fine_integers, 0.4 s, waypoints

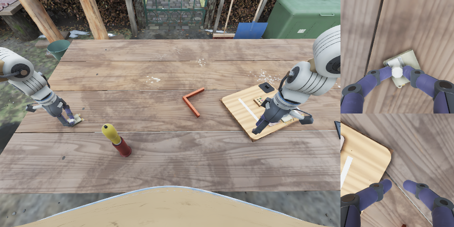R 338 -321 117, -1 0 -100, -77 64 0, 16, tips 0 -16 146, 0 16 146. L 419 447 25, -1 0 -100, 94 35 -1, 12, tips 0 15 145, 0 -14 146. Base. Head 0 57. Camera 93 0 587, 54 0 -84, 0 -100 0
33775,-32085,11662,13290,-28396,2,1564,0,-1604,14559,0,1619,14642,41914,44662,2455,-17804,-25766,50,1202,0,1485,14535,0,-1377,14577,0,0,0,-12,9943

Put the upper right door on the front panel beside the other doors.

33774,-32114,11651,13291,-28398,7,1554,0,-1602,14563,0,1666,14662,42024,43896,5604,-17839,-25864,56,0,0,851,14300,0,-379,14177,4,66,-1,-116,9930
